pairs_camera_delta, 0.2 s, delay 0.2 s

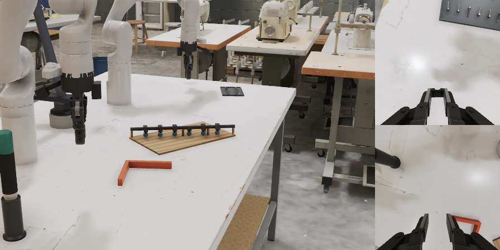R -255 15 1206, -1 95 30, -15 -30 94, 34. L 3 -236 2301, -2 95 32, 17 31 -93, 23. Camera 1326, 1 -95 -31

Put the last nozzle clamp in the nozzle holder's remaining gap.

R: position x=+0 y=+0 z=+0 | L: position x=+2 y=+20 z=-95 rotation rx=-0.5 ry=+0.4 rz=+0.3 grip=-11
